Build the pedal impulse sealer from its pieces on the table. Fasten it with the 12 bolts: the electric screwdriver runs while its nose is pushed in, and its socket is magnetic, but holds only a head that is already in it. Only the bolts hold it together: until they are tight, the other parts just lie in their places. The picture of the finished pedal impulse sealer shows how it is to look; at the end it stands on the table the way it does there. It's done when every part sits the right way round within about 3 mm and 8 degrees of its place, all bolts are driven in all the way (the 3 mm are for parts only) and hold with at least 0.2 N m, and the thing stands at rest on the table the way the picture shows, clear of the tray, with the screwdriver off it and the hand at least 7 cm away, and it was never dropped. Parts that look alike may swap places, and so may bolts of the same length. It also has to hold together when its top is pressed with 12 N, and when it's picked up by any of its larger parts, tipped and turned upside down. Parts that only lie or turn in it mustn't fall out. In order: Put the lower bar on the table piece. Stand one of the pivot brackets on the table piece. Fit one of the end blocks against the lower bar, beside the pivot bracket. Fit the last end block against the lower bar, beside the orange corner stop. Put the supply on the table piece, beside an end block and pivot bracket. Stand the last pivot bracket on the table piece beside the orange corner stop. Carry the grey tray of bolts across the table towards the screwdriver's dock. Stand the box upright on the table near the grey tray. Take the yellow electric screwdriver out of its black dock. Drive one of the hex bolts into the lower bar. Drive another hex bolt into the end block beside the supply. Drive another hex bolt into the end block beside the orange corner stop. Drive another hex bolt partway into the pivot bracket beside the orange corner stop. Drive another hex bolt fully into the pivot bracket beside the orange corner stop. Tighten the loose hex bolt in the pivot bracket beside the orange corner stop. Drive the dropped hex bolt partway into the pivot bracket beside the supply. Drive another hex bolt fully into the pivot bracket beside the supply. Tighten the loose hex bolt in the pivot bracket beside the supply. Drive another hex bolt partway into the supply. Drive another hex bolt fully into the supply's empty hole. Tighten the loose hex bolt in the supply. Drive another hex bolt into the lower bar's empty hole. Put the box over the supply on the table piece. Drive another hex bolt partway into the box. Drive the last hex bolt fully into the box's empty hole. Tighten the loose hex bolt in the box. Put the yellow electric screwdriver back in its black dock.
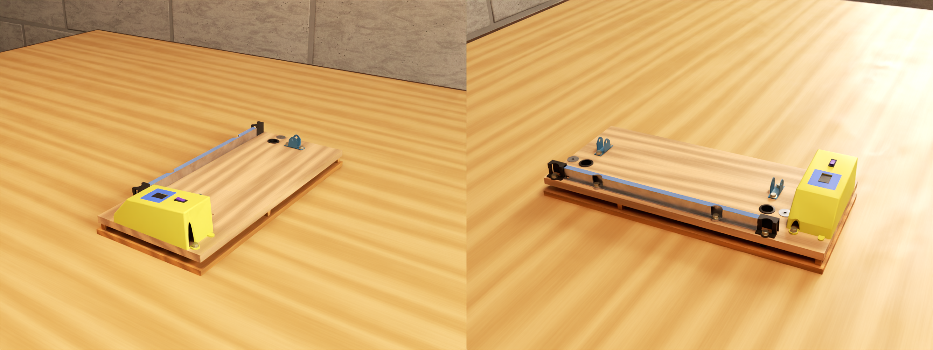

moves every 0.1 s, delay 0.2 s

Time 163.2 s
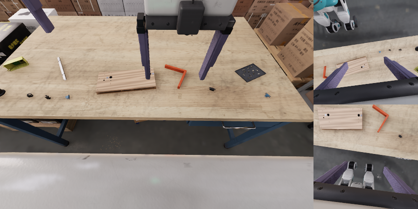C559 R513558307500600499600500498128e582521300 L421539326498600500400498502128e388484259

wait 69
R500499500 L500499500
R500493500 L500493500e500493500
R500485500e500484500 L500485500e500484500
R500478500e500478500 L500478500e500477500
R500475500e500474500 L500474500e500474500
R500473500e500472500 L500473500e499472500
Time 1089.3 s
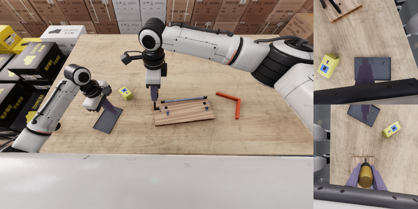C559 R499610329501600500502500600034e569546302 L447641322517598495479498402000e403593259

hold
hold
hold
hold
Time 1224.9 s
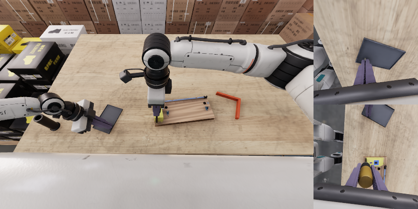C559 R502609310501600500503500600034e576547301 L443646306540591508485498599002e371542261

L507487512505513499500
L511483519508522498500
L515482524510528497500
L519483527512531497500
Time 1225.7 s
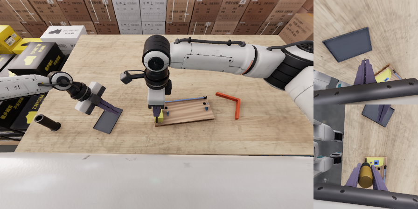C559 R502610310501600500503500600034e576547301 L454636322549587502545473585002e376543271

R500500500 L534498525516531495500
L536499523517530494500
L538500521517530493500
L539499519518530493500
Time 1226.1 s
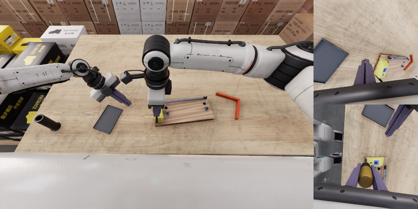C559 R502610310501600500503500600034e576547301 L468635333556583496575452546002e387549282

L540498516519529493500
L542499512519529492500
L543500510520528492500
L543500506520528492500
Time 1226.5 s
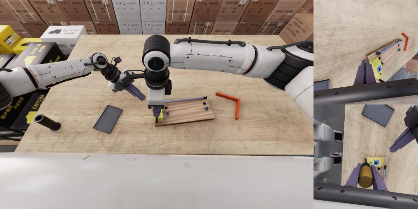C559 R502610310501600500503500600034e576547301 L486634341562578490578438495002e401556291

L543499504520528491500
L543499501521527491500
L542499499521526490500
L541500495521526490500
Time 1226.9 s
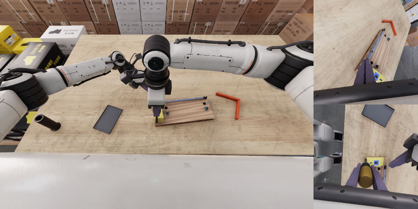C559 R502610310501600500503500600034e576547301 L505634343567573485556437446002e416562296

L540501493522526489500
L539503492523525489500
L537506490523524489500
L533508487523523489500
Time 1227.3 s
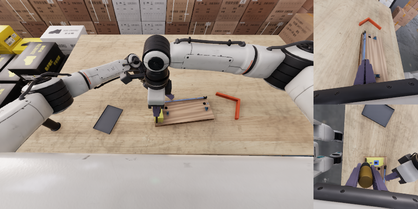C559 R502610310501600500503500600034e576547301 L523635341571568480517456412002e430567297

L529509486522522489500
L523510488519519490500
L517510490514514493500
L509510494508507496500
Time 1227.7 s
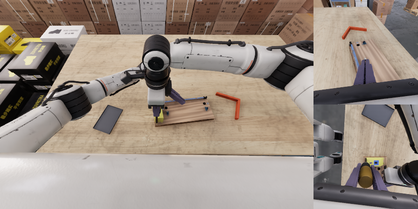C559 R502610310501600500503500600034e576547301 L538638336574563476479488403002e442572295

L503509498503503498500
L501506499
R500499500 L500503500
R500495500
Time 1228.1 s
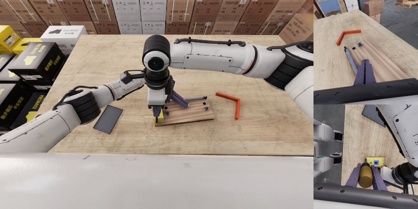C559 R502610310501600500503500600034e576547301 L541642334576560475469499405002e448575293

R500491500
R499485500
R500482500
R500480500 L499501500
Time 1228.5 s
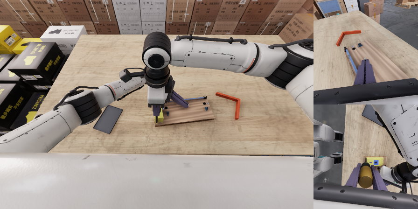C559 R502608310500600500503500600034e576546301 L541642334576560475469499405002e449575293

R501480501 L499499500
R502484501500502500500 L499496500
R503489502500506500500 L500493500
R509493505500515500500 L500495500
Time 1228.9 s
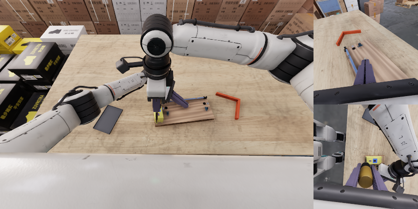C559 R502599310500600500503500600034e576543302 L541642333575561475469499405002e448575293

R515494508500524500500 L500497500
R521494511500530500500
R525495513500533500500e521496495
R529497515499534500500
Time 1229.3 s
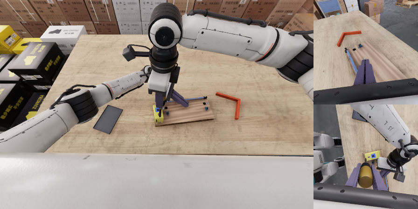C559 R507596313500600500531500595034e579541301 L541640333575561475469499405002e446574293

R532498517499535500500
R533499519500535499500
R534500519501535499500
R533500518500535500500
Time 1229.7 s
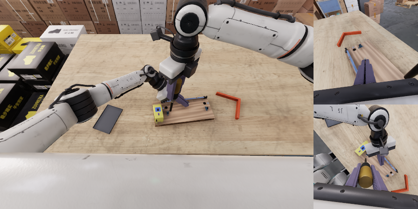C559 R520595320500600499575501566034e590540298 L541639334575561475469499405002e446574294

R532500516500535500500e521498490
R530500515500535499500 Le499497502
R526500514500534499500
R521502511501530500500
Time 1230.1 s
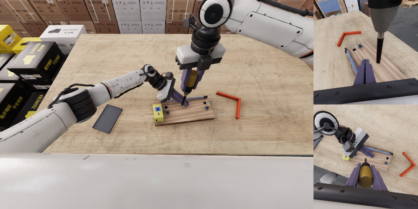C559 R534594327500600499599500517034e599539293 L541638333575561475469499405002e445574294

R516505508501525500500
R509504505500516500500
R504504503500508500500
hold
